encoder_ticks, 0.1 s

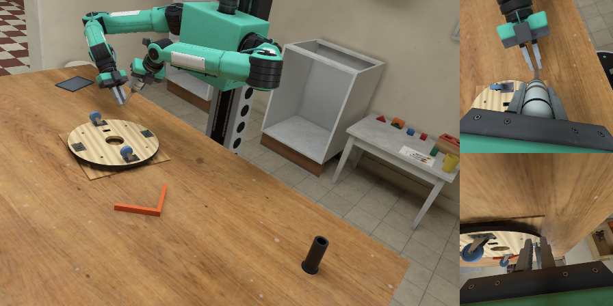R joints 62 56 -76 121 -84 51 -35, 475 -101 83, 0 71 -71, -100 0 1, 14. L joints 103 35 -102 118 -77 48 -38, 477 -15 187, -1 -56 -83, -89 38 -24, 35. Torso joints 546. Base. Camera 1305 999 752, -71 -47 -52, -63 75 19
2754,2679,1189,3422,1092,2631,1647,14,3214,2442,891,3391,1175,2595,1619,35,546,0,0,2048

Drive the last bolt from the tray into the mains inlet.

2753,2679,1189,3421,1092,2631,1647,14,3215,2442,892,3392,1177,2595,1619,0,546,0,0,2048
